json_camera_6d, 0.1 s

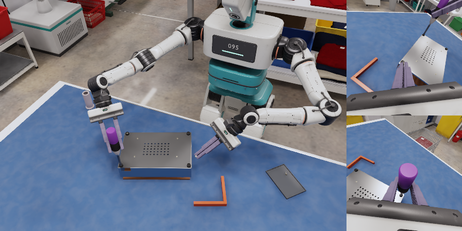R -222 126 1157, 27 96 1, -95 26 -19, 36. L 104 160 1217, -71 62 32, -55 -78 29, 2. Base. Camera 1111, -5 -71 -70
{"right": {"position": [-0.222, 0.126, 1.157], "rotation": [0.188, -0.044, -0.981, -0.945, 0.262, -0.193], "gripper": 0.036}, "left": {"position": [0.104, 0.160, 1.217], "rotation": [-0.434, -0.035, -0.900, -0.549, -0.782, 0.295], "gripper": 0.002}, "base": [0.000, 0.000, 0.000]}

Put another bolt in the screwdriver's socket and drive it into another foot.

{"right": {"position": [-0.222, 0.130, 1.159], "rotation": [0.190, -0.044, -0.981, -0.946, 0.260, -0.195], "gripper": 0.000}, "left": {"position": [0.051, 0.160, 1.223], "rotation": [-0.485, -0.253, -0.837, -0.332, -0.832, 0.443], "gripper": 0.000}, "base": [0.000, 0.000, 0.000]}
